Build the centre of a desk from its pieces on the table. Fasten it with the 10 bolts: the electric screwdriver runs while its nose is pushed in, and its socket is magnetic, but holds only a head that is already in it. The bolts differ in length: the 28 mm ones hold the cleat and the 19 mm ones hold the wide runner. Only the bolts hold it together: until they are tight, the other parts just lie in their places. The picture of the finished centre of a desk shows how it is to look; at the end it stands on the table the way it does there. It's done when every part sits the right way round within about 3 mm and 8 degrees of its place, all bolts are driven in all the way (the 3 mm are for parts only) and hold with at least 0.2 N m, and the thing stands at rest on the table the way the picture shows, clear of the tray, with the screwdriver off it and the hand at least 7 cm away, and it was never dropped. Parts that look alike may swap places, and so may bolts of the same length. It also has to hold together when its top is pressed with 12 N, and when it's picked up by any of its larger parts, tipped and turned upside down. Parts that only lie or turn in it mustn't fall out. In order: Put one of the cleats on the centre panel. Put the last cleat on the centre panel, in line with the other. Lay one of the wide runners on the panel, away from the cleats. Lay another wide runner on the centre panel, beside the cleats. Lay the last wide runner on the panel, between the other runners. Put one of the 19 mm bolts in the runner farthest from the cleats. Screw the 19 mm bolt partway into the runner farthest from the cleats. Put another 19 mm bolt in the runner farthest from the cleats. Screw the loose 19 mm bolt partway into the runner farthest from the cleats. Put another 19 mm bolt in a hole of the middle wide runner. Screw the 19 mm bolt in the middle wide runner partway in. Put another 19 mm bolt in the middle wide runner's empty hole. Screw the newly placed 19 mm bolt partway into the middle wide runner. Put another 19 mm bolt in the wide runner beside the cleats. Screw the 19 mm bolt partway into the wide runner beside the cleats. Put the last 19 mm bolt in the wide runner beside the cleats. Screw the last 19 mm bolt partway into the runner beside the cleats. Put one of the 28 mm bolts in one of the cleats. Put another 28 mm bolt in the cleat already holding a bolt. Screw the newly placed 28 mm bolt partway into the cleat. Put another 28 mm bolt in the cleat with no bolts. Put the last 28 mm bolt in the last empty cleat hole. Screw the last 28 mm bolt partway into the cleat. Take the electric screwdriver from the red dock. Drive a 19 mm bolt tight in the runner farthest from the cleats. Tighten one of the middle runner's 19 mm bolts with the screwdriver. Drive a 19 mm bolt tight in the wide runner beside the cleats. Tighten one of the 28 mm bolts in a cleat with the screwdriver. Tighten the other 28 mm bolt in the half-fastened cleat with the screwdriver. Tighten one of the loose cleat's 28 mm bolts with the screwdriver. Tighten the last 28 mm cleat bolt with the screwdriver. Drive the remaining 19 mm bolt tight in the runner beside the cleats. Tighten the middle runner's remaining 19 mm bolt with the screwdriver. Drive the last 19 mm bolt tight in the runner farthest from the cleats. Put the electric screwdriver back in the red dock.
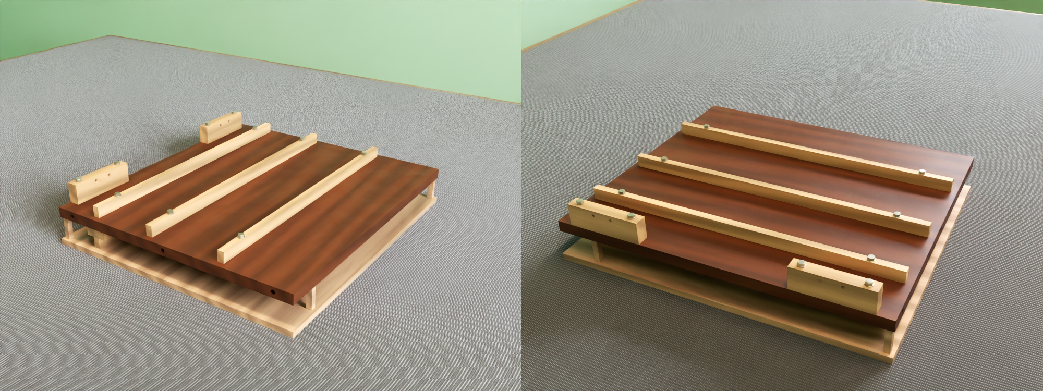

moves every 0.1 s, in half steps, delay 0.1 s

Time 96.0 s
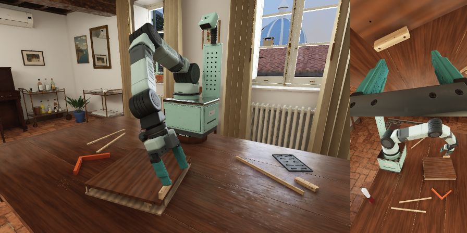C514 R500577379537591484558490581084e471471450

R596482504519548506500
R599484507519550506505
R602488508517552506505
R602492508517550506497
R605494511515550505500
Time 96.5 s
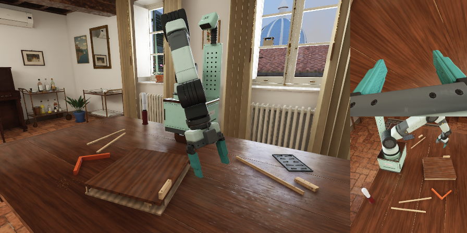C514 R527573379526596486589482543089e500460445

R599496514513550506500
R605500518514552508500
R601504517512552508500
R602508521509552507500
R599512524509552507500
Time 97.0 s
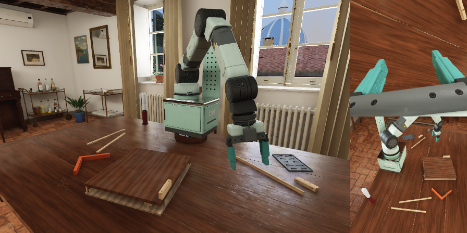C514 R556572383514598489599485494086e533459447

R597514525507552506500
R597516525505550507500
R599518529505552509500
R595522530504552509500
R593524531501550508500
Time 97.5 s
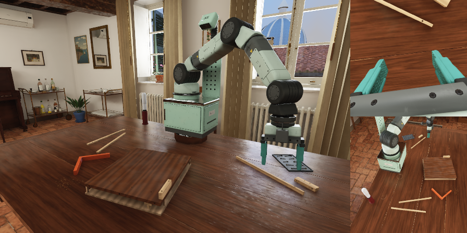C514 R583576390502600492585494447086e561467455

R589526532500548506500
R588530535500548506500
R579532532500544506500
R564538527500536506500
R541542519500524504500
